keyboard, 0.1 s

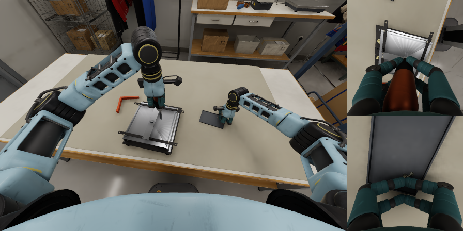R 311 624 399, 0 100 0, 4 0 100, 0, tips 19 -5 109, 19 5 108, -19 4 107, -19 -6 109. L -62 356 306, 2 100 5, 0 5 -100, 5, tips 22 9 128, 19 -11 129, -19 -2 129, -19 8 130. Base. Head 0 55. Camera 620, 0 82 57, 100 0 0

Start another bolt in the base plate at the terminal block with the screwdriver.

R> thumb 0 -3 4 index 0 3 3 middle 0 3 2 ring 0 -6 4 L> x4
